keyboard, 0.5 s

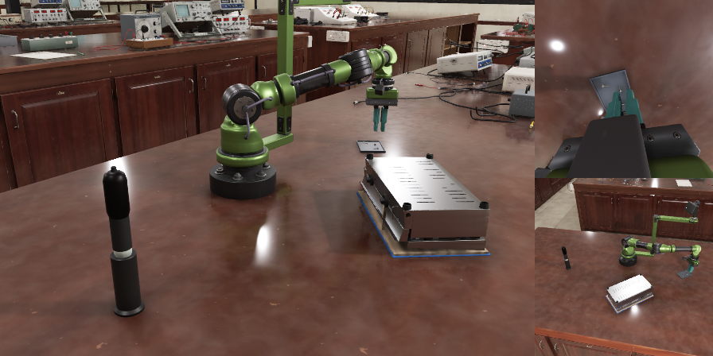R 359 417 1566, -1 100 -4, 99 0 -12, 11. Camera 479, 0 35 94, 100 0 0

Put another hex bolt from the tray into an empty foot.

> a6 f10 w11 i2
